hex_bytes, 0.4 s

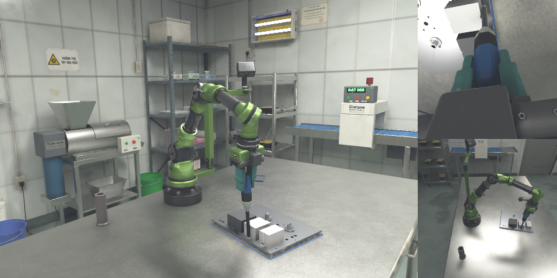R 104 305 911, -4 99 16, -82 6 -57, 30. Camera 1259, 0 18 98, 100 2 0

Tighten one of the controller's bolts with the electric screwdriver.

8057FF807800800800FF7
